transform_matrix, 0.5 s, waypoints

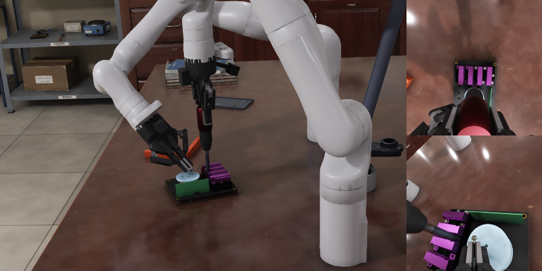R 428 5 831, -66 34 -67, 72 55 -43, 2. L 368 5 968, -1 -2 -100, -40 92 -1, 38. Camera 175 1571 1524, 12 -92 -36, -99 -10 -7
right matrix: -0.220 0.716 -0.663 0.428 0.762 0.550 0.341 0.005 0.609 -0.430 -0.667 0.831; gripper: 0.002
left matrix: -0.918 -0.395 -0.011 0.368 -0.395 0.918 -0.018 0.005 0.017 -0.012 -1.000 0.968; gripper: 0.038

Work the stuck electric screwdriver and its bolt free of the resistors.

right matrix: -0.221 0.718 -0.661 0.429 0.764 0.548 0.341 0.004 0.607 -0.429 -0.669 0.829; gripper: 0.000
left matrix: -0.918 -0.395 -0.021 0.368 -0.395 0.919 -0.016 0.005 0.026 -0.006 -1.000 0.968; gripper: 0.028
